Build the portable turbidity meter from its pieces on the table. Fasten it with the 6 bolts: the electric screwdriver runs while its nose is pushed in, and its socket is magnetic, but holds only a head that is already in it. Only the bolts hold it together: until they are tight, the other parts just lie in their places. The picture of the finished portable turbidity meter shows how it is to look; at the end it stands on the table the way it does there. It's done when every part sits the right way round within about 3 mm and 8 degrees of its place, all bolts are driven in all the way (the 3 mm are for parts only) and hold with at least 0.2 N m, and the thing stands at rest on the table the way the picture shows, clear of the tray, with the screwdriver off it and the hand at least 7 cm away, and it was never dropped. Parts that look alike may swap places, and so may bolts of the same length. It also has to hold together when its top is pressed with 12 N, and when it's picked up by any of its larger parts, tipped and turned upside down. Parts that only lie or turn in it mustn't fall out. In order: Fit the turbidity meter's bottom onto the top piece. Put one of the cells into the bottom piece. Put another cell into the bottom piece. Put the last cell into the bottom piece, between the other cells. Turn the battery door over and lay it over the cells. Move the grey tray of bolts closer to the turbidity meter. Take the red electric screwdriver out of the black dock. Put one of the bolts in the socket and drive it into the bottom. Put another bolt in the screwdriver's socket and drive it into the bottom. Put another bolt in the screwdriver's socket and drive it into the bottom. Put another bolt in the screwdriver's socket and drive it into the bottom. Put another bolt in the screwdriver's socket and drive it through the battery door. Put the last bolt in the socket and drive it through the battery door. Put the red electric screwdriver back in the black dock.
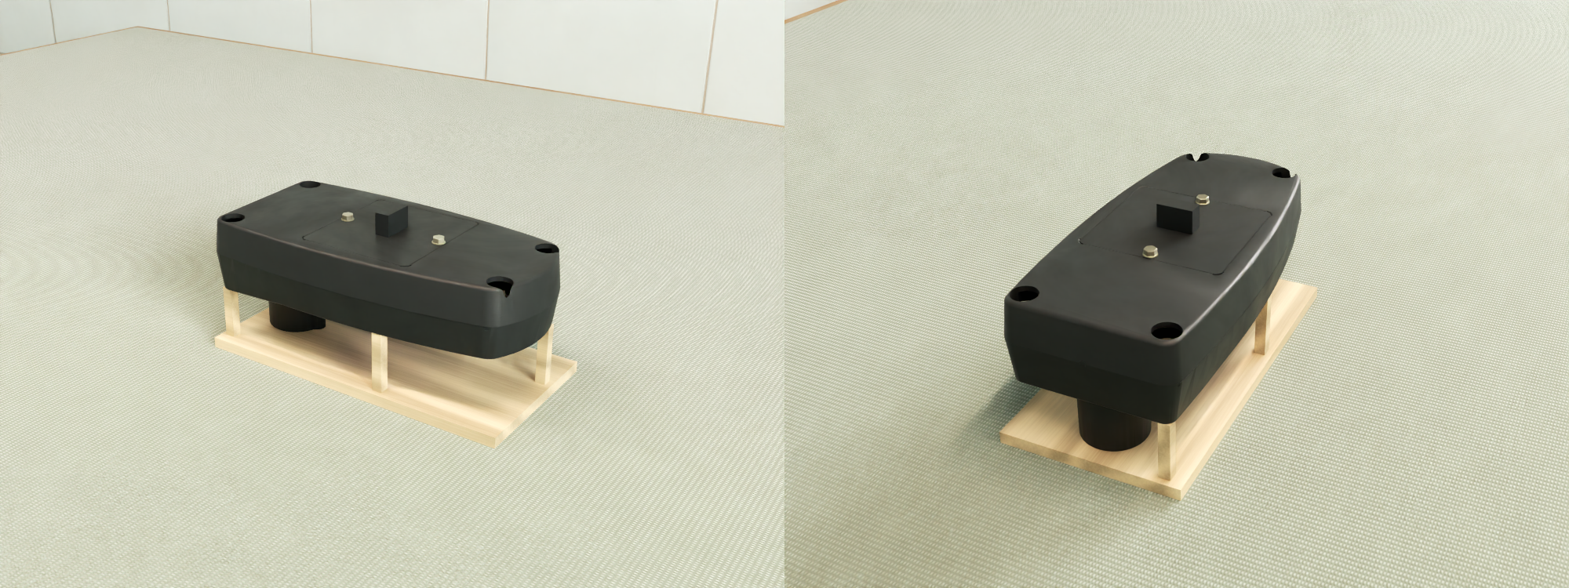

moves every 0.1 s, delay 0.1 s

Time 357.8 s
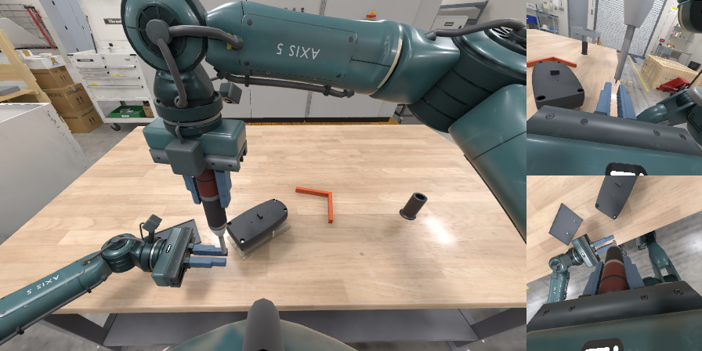C539 R476557304499600503599501484034e552512306 L477598306600504499499497400012e376582249 E500539

R497497526500472500500 L476497505500502500500
R496501535501466500500 L466495510500504501500
R495507541501463500500 L462491519500506504500
R495511542500463499500 L464489526501509506500
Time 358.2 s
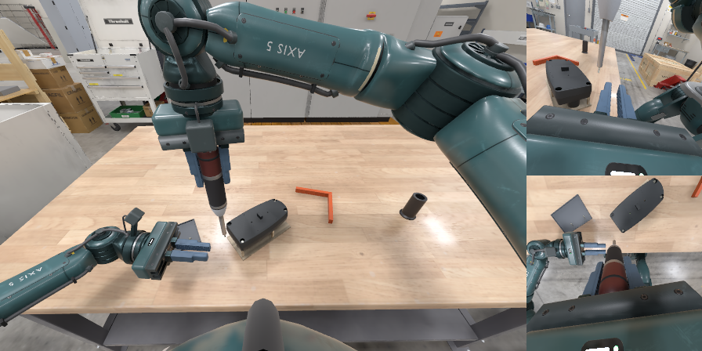C539 R475556315498600502596501528034e550516307 L465597310600506495495497400012e373578248 E500539

R496516538500465500500 L472490532502513508500
R496519531501468500500 L480492537502515511500
R498518520501477500500 L492494540503518513500
R499513509501486500500 L503496541504519513500
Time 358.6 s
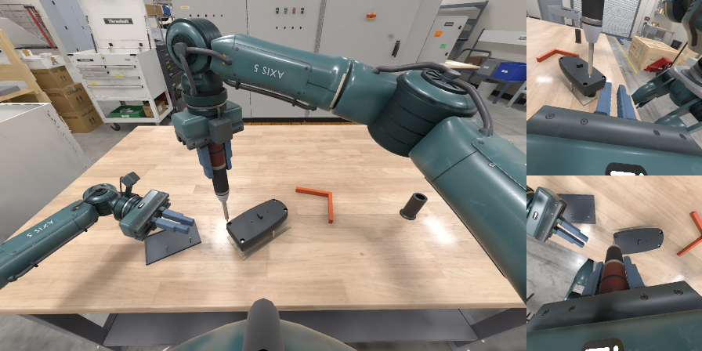C539 R475564330497600501571501571034e545522309 L454593325595520476476498403012e377577262 E500539

R500506503 L514499539505520514500
R500501501500498500500 L523502536506520514500
R500499500 L531505531508519513500
L536507525508518512500
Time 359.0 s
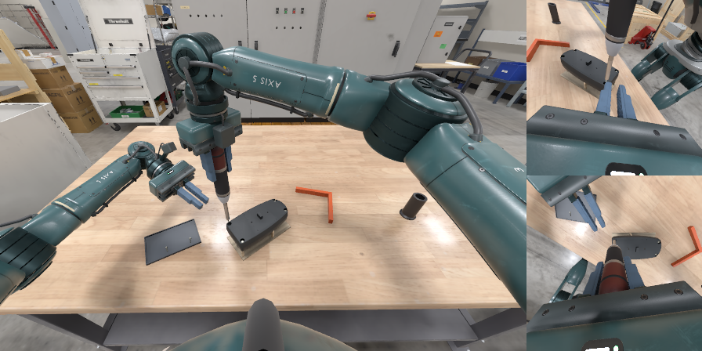C539 R475567332497600501564501577034e544524309 L462592341578539452449498414012e396573290 E500539

L541509518508517510500
L544512511508515509500
L545515502507512507500
L543515496506509505500
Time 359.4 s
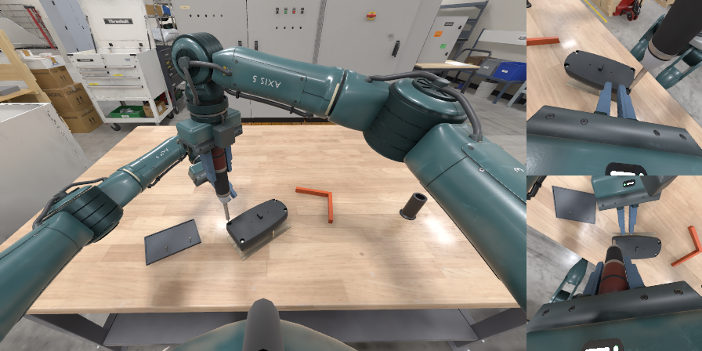C539 R475567332497600501564501577034e544524309 L480596347558555441430498429012e421565306 E500539

L534514494505506504500
L523513494503504502500
L513511496501502501500
L506510498501501501500
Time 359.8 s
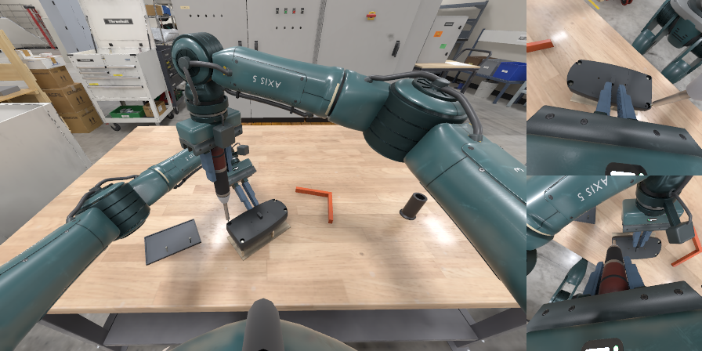C539 R475567332497600501564501577034e544524309 L493602344551561439424498435012e432565308 E500539

L502510499
L501509500
L500506500
hold
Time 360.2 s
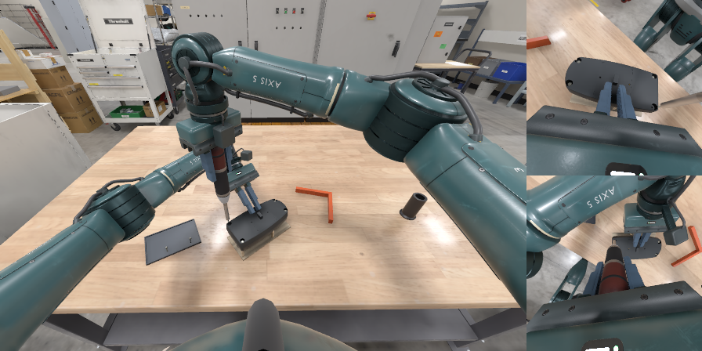C539 R475567332497600501564501577034e544524309 L494606344550562439423499436012e435566308 E500539

hold
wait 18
R501503500
R502508500
R502509501
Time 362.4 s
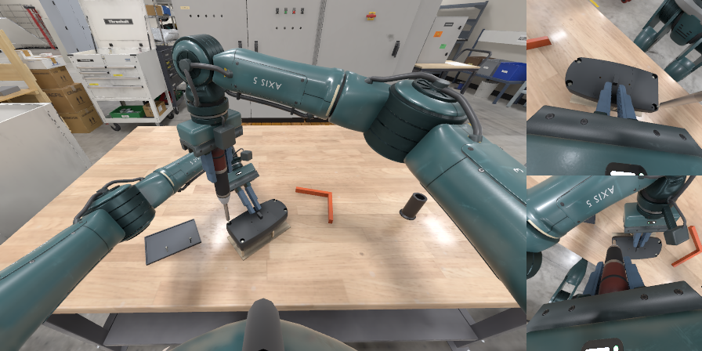C539 R475568332497600501564501576034e545525309 L494606344550561439423499436012e435566308 E500539

R500507501
R500506501
R500505500
hold
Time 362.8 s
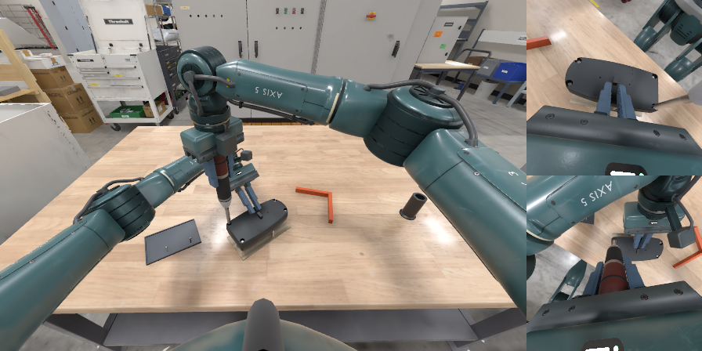C539 R475571332497600501564501577034e545527310 L494606344550561439423499436012e435566308 E500539

hold
R500502501
hold
hold
hold
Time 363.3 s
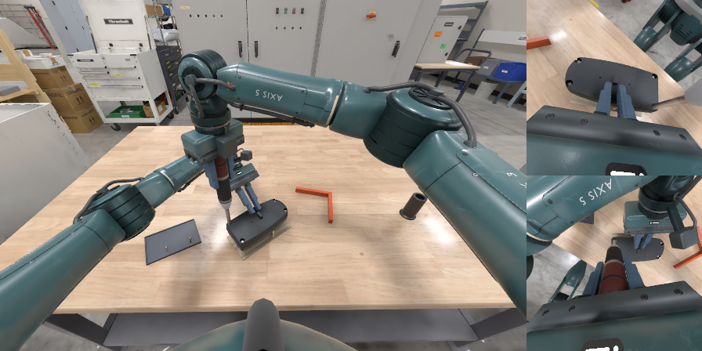C539 R475572332497600501564501577034e546527310 L494606344550561439423499436012e435566308 E500539

hold
R500501500 L500504500
R500504500 L500505500
R500506501 L500506500
R500507501
R500507501 L499507500
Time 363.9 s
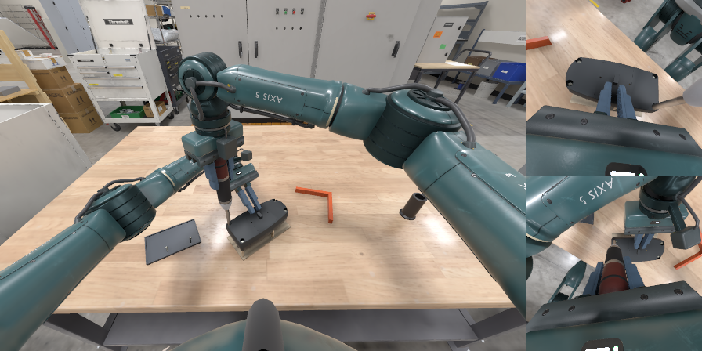C539 R475573332497600501564501577034e546528310 L494606345550561439423499436012e435566309 E500539

hold
hold
R500505501
R500506501
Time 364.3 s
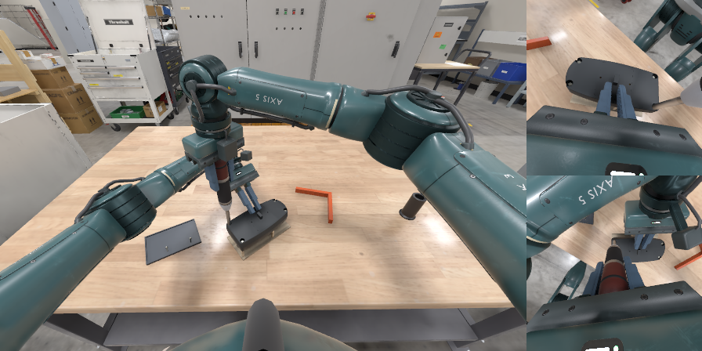C539 R475574332497600501564501576034e546528310 L494606345550561439423499436012e435566309 E500539

hold
hold
R500506501
hold
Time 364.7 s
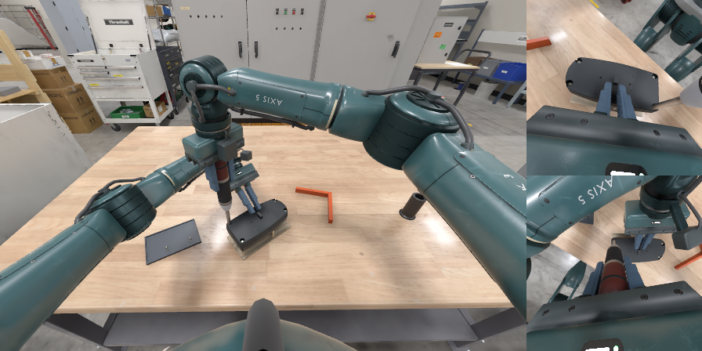C539 R475574332497600501564501577034e546528310 L494606345550561439423499436012e435566309 E500539

hold
R500506501
hold
R500506501
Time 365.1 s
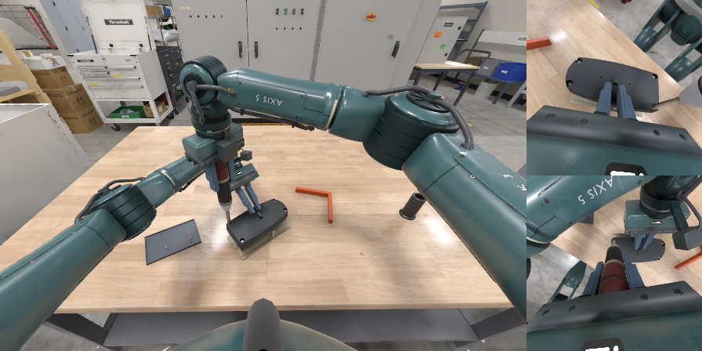C539 R475574332497600501564501577034e546528310 L494606345550561439423499436012e435566309 E500539

hold
R500506501
hold
R500506501
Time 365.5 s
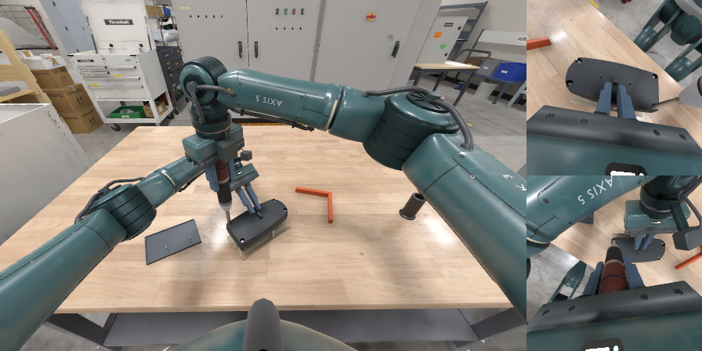C539 R475574332497600501564501577034e546528310 L494606345550561439423499436012e435566309 E500539

hold
R500506501
hold
R500506501
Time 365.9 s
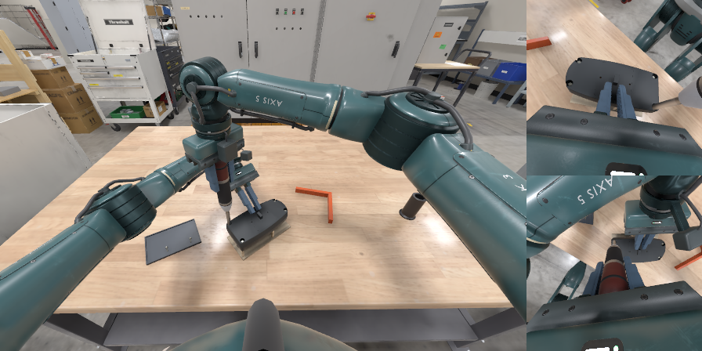C539 R475575332497600501564501577034e546528310 L494606345550561439423499436012e435566309 E500539

hold
R500507501 L500508499
hold
R500506501 L499507500
